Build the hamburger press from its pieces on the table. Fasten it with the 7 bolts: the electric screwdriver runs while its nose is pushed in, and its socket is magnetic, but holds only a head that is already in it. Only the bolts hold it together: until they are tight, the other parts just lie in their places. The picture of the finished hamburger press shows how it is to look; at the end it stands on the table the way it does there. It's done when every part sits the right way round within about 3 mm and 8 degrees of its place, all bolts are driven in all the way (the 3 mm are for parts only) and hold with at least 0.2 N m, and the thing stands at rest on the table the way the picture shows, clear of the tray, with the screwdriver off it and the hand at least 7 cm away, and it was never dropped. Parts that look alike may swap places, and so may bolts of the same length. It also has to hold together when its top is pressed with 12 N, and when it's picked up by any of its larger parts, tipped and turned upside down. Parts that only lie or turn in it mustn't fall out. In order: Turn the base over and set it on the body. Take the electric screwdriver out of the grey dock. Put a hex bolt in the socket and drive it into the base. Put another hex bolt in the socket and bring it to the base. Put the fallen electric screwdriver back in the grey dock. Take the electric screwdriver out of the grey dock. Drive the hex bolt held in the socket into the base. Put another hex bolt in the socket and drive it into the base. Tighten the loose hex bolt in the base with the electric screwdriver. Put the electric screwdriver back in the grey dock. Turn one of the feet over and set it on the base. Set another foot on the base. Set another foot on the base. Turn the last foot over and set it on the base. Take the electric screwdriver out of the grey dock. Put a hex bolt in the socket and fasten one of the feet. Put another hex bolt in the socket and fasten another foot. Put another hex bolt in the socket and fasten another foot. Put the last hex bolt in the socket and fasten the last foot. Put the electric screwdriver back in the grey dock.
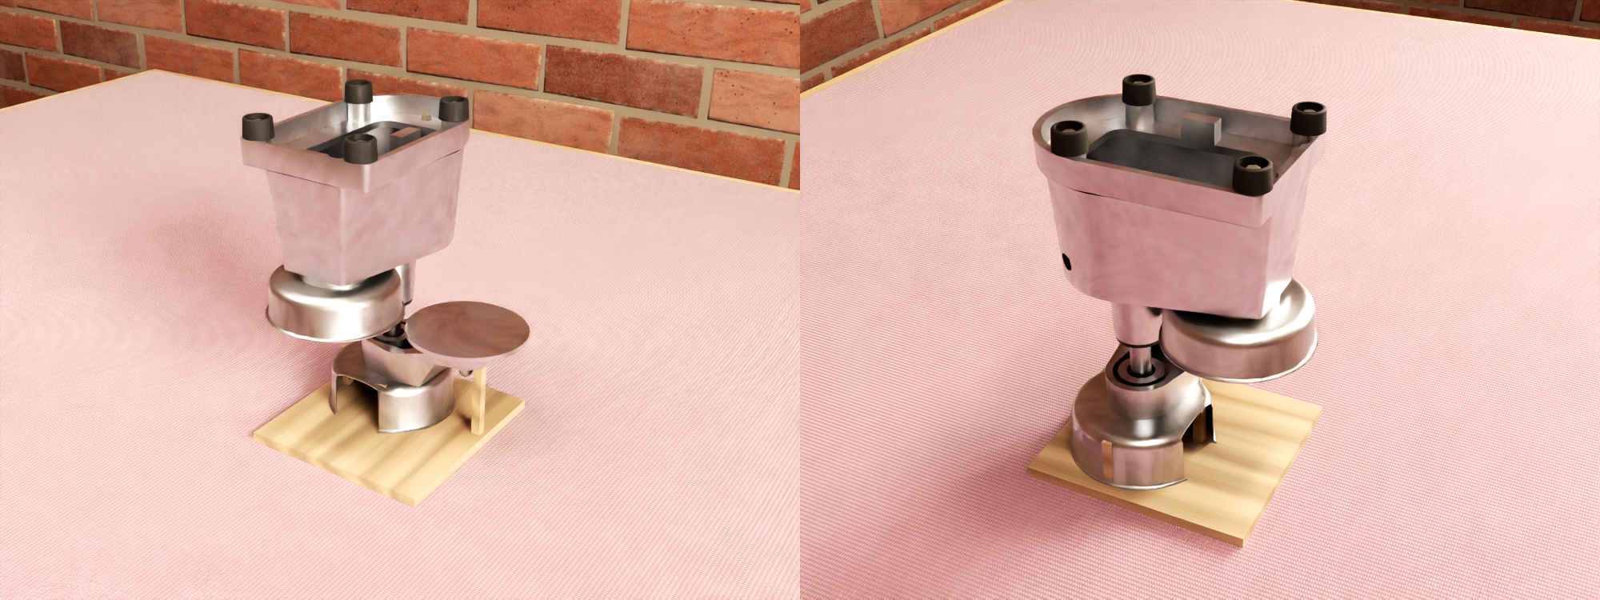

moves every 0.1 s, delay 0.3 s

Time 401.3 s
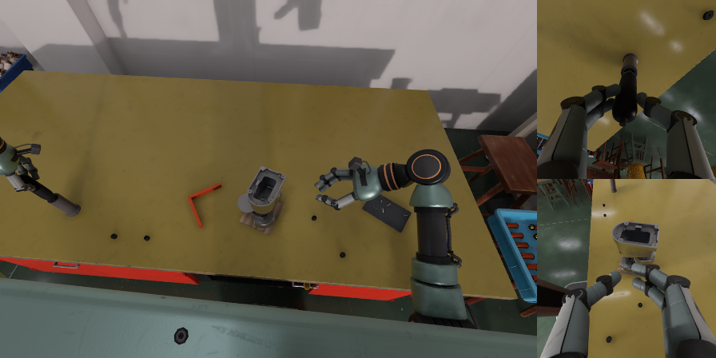C558 R534637324424564515519500598014t500484646i512515646m488515646e576629243 L324652346481598498544506411023t500521645i512484646m488478647e380587282

Lt500503500i500497500m500497500
Lt500503500i500496500m500496500
Lt500505500i500491500m500495500
Lm500497500
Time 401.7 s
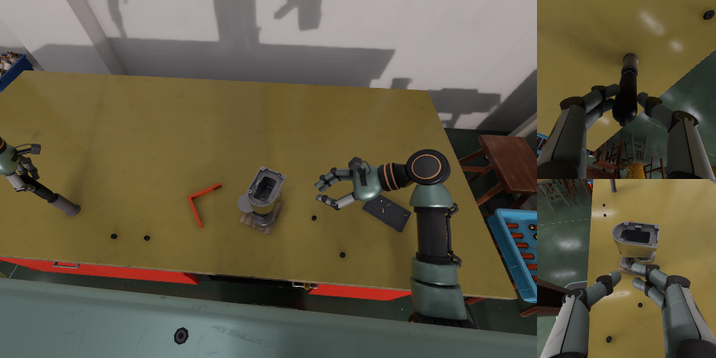C558 R534637324424564515519500598014t500484646i512515646m488515646e576629243 L324652346481598498544506411028t500524645i512482646m488476647e380587283

Li500493500
Li500496501
hold
hold
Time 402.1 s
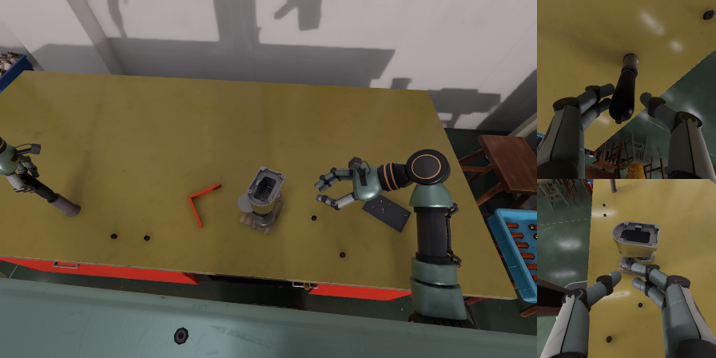C558 R534637325424564515519500598014t500484646i512515646m488515646e576629243 L324652346481598498544506411038t500528645i512474646m488472647e380587283

hold
hold
hold
hold
Lt500504501i500496500m500496500
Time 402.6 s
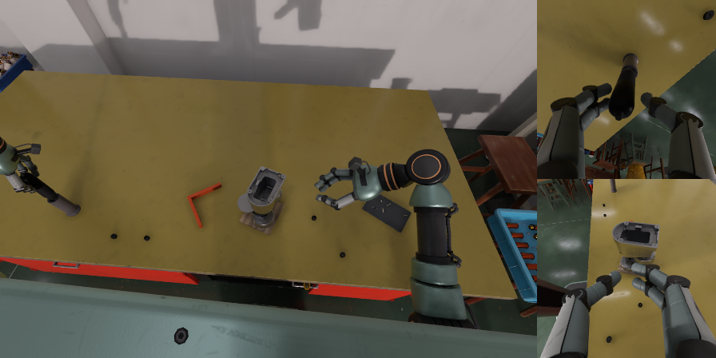C558 R534637325424564515519500598014t500484646i512515646m488515646e576629243 L324652346481598498544506411040t500529645i512472647m488472647e380587283

Lt500513501i500488500m500487500
Lt500515500i500486500m500485500
hold
hold
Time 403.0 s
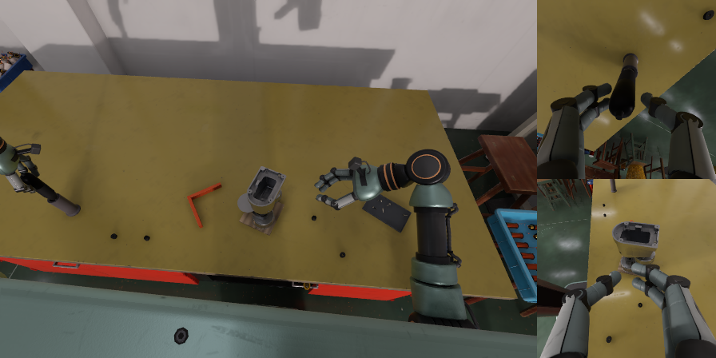C558 R534637325424564515519500598014t500484646i512515646m488515646e576629243 L324652346481598498544506411043t500530646i512470647m488471647e380587283

hold
hold
Li500499500
hold
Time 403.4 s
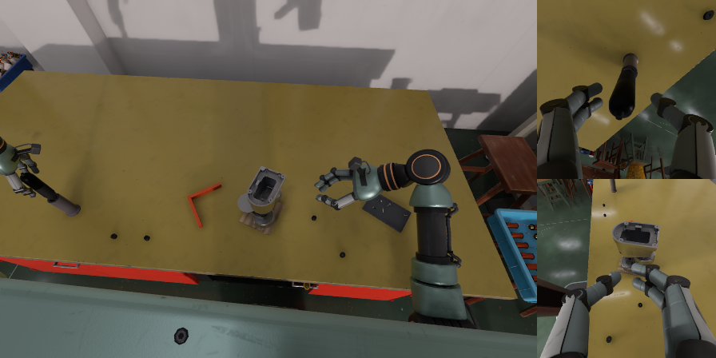C558 R534637325424564515519500598014t500484646i512515646m488515646e576629243 L324652346481598498544506411070t500544645i512458647m488457647e380587283

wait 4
L501494499
L502490499
L502484499
L502480498
L501477498
L501477498
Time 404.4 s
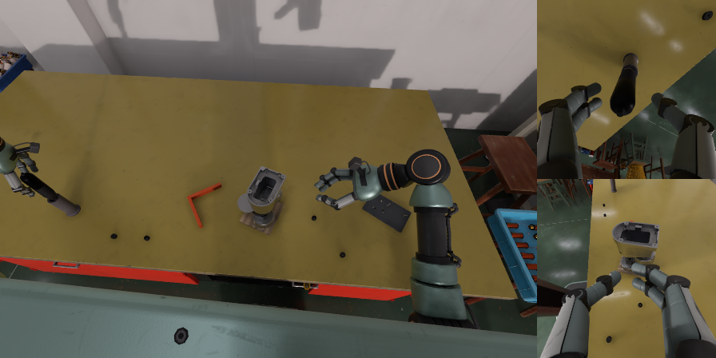C558 R534637324424564515519500598014t500484646i512515646m488515646e576629243 L324649346481598498544507411070t500544645i512457647m488457647e379586282

L501477498
L501478499
L501481499
L501486499
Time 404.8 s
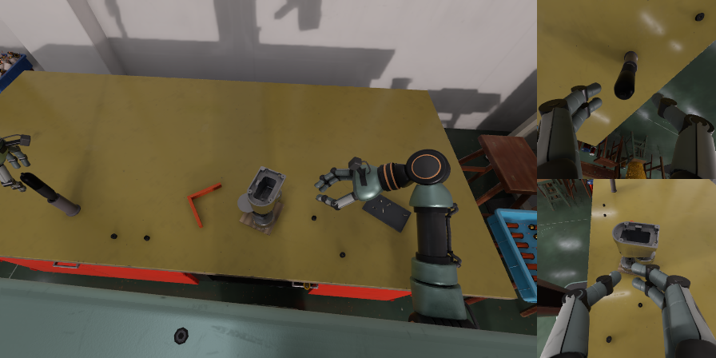C558 R534637325424564515519500598014t500484646i512515646m488515646e576629243 L324641346481598498544507411070t500544645i512457647m488457647e377584280

L502492498
hold
hold
hold
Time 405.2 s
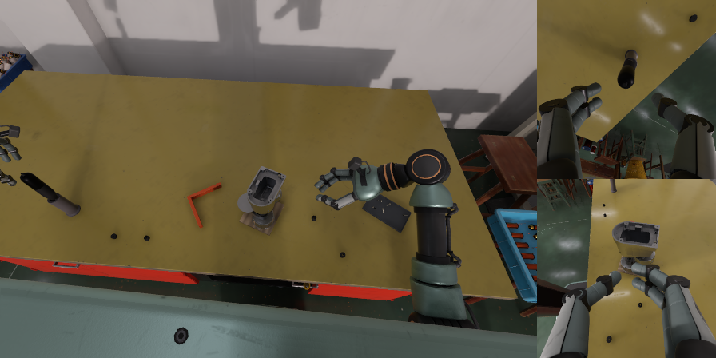C558 R534637325424564515519500598014t500484646i512515646m488515646e576629243 L324634346481598498544507411070t500544645i512457647m488457647e376582280

hold
hold
hold
hold
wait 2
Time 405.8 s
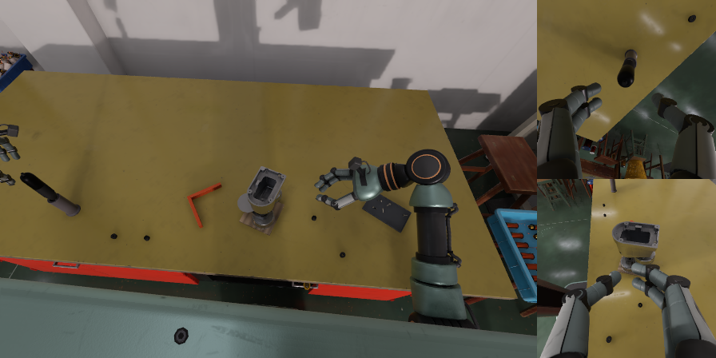C558 R534637325424564515519500598014t500484646i512515647m488515646e576629243 L324634346481598498544506411070t500544645i512457647m488457647e376582280

hold
hold
hold
hold
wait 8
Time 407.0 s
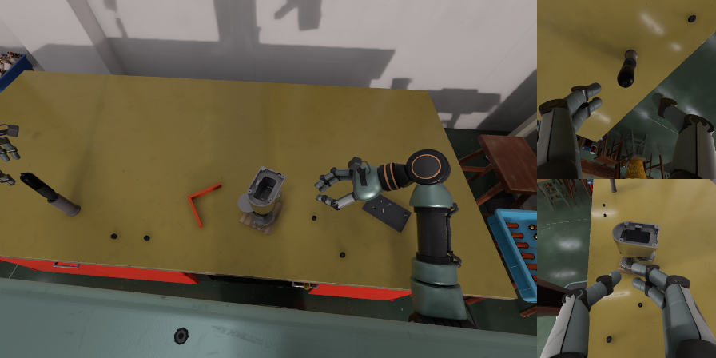C558 R534637325424564515519500598014t500484646i512515646m488515646e576629243 L324634346481598498544506411070t500544645i512457647m488457647e376582280

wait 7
B500503500
B500509500
B500518500
B500528500
B500537500
B500544500
